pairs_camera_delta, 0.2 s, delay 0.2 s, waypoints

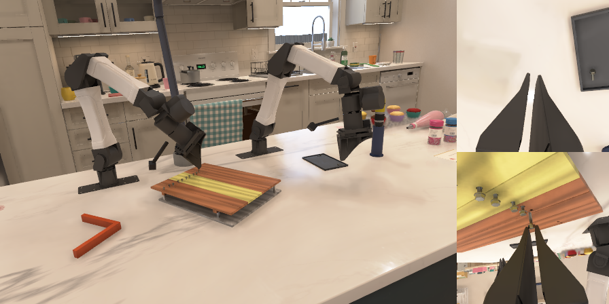R -100 43 1027, 66 57 49, -44 -24 86, 6. L 374 16 1043, 15 98 14, 17 -16 97, 8. Camera 412, -7 -95 -30

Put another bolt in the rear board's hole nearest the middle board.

R: position x=+0 y=+0 z=+0 grip=-2 | L: position x=+8 y=-8 z=+25 rotation rx=+3.2 ry=-11.4 rz=-3.9
